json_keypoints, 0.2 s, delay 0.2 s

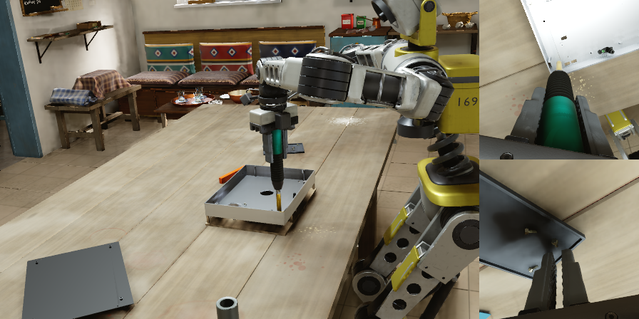R 483 -438 30, 30 -19 -94, 53 85 0, 8. L 382 160 207, 0 0 -100, -72 -69 0, 31. Base. Camera 238 1359 647, 18 -92 -34, -98 -16 -7
{"right": {"points": [447.0, -415.2, 141.9, 475.5, -449.8, 29.7, 490.4, -426.0, 29.7]}, "left": {"points": [381.9, 159.9, 327.3, 363.2, 141.9, 207.3, 400.3, 177.3, 207.2]}, "base": [0.0, 0.0, 0.000]}

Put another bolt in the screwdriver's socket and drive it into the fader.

{"right": {"points": [445.1, -415.8, 132.6, 473.5, -450.8, 20.5, 488.9, -426.2, 20.4]}, "left": {"points": [381.9, 159.8, 327.3, 374.5, 152.7, 207.3, 389.0, 166.5, 207.2]}, "base": [0.1, -0.2, -0.001]}
